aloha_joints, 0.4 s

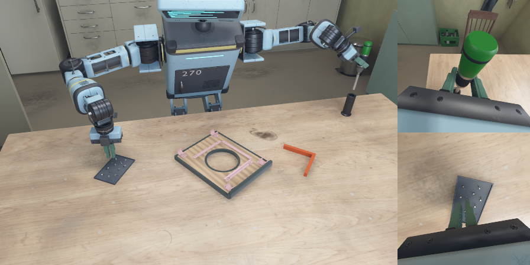R joints 112 73 -86 102 86 -86 36, 486 -441 58, 1 0 -100, 13 99 0, 8. L joints 133 109 -82 125 -139 100 -103, 334 683 269, 23 79 -57, 96 -28 0, 31. Torso joints 336. Base. Camera 1480 -264 876, -79 14 -60, 18 98 -1
[2.317, 1.904, -1.436, 2.186, -2.423, 1.743, -1.806, 0.28, 1.963, 1.275, -1.493, 1.777, 1.502, -1.498, 0.631, 0.07, 0.336, 0.000, 0.000, 0.000]

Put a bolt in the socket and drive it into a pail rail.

[2.319, 1.902, -1.432, 2.187, -2.423, 1.747, -1.808, 0.00, 1.909, 1.300, -1.499, 1.859, 1.475, -1.454, 0.284, 0.08, 0.335, 0.000, 0.000, 0.000]
